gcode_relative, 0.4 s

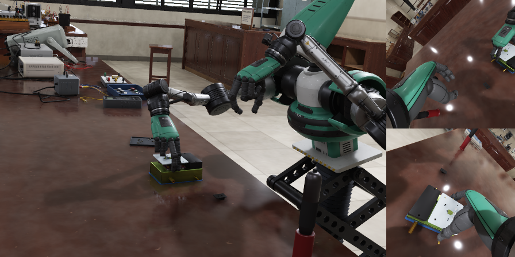R 628 41 57, -4 -6 -100, -4 100 -6, 96, tips 15 -12 123, 24 105 124, 7 106 125, -10 40 66, -22 39 60. L 520 297 279, 0 0 -100, -100 0 0, 31, tips 15 -24 124, 24 -69 125, 6 -70 125, -10 -41 66, -21 -39 60. Base. Camera 1100 1374 540, -36 -89 -26, -93 36 8

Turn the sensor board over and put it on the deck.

T1 G91 G1 X-0.3 Y-0.9 Z16.1
T2 G91 G1 X3.6 Y6.9 Z-15.5 A0.0 B0.0 C-0.8 S30.9
